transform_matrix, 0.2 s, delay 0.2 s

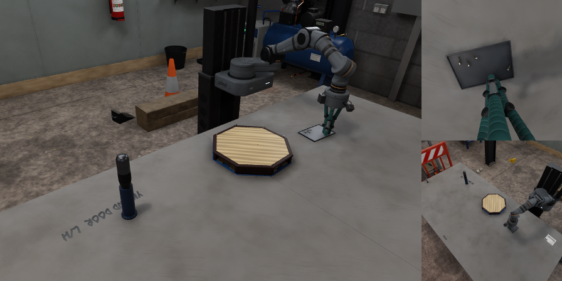R 602 0 22, -1 0 -100, -41 91 0, 6. Base. Camera 1182 -1231 715, -63 58 -52, 66 75 4
matrix: -0.913 -0.408 -0.006 0.602 -0.408 0.913 -0.004 0.000 0.007 -0.001 -1.000 0.022; gripper: 0.006
base: 0.000 0.000 0.000

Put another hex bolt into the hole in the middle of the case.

matrix: -0.913 -0.408 -0.006 0.602 -0.408 0.913 -0.003 0.000 0.007 -0.001 -1.000 0.027
